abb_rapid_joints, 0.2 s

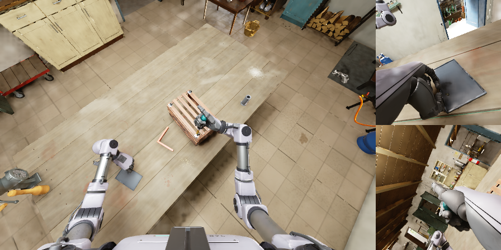R joints 3 4 106 104 -74 22, 422 -21 349, -44 87 24, 90 43 8, 0, tips 68 94 80, 21 32 67, 5 29 60, -10 27 57, -27 38 70. L joints -5 27 89 56 -111 -110, 250 383 22, -18 10 -98, 47 88 0, 1, tips 16 -35 108, 22 -58 109, 5 -43 74, -11 -40 66, -27 -37 59. Torso joints 702. Base. Head 0 69. Camera 216 0 869, 36 0 -93, 0 -100 0
T_ROB_R: MoveAbsJ [3.4,3.9,106.1,104.0,-73.6,21.6], vmax, fine, tool0;
T_ROB_R: g_MoveTo 0.0;
T_ROB_R: Set_thumb [68.0,93.9,79.7];
T_ROB_R: Set_index [20.7,32.2,66.6];
T_ROB_R: Set_middle [5.0,29.3,60.1];
T_ROB_R: Set_ring [-10.4,27.4,56.7];
T_ROB_R: Set_little [-27.0,38.5,70.4];
T_ROB_L: MoveAbsJ [-4.8,27.1,89.3,56.1,-110.6,-110.4], vmax, fine, tool0;
T_ROB_L: g_MoveTo 0.9;
T_ROB_L: Set_thumb [15.6,-34.7,108.1];
T_ROB_L: Set_index [21.8,-57.7,109.0];
T_ROB_L: Set_middle [5.0,-43.5,74.1];
T_ROB_L: Set_ring [-11.3,-39.9,66.3];
T_ROB_L: Set_little [-27.0,-37.5,59.1];
Set_torso [701.7];
Set_base [0.0,0.0,0.0];
Set_head [0.0,68.8];

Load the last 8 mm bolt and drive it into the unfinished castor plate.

T_ROB_R: MoveAbsJ [4.2,6.1,102.0,110.9,-71.4,21.2], vmax, fine, tool0;
T_ROB_R: g_MoveTo 0.4;
T_ROB_R: Set_thumb [64.2,95.1,79.6];
T_ROB_R: Set_index [20.6,34.0,64.0];
T_ROB_R: Set_middle [5.0,32.8,58.3];
T_ROB_R: Set_ring [-10.4,29.5,52.2];
T_ROB_R: Set_little [-27.1,39.2,67.7];
T_ROB_L: g_MoveTo 1.2;
T_ROB_L: Set_thumb [15.9,-35.0,108.0];
T_ROB_L: Set_index [21.9,-57.6,109.0];
T_ROB_L: Set_middle [5.0,-43.5,74.2];
T_ROB_L: Set_little [-27.3,-37.5,58.9];
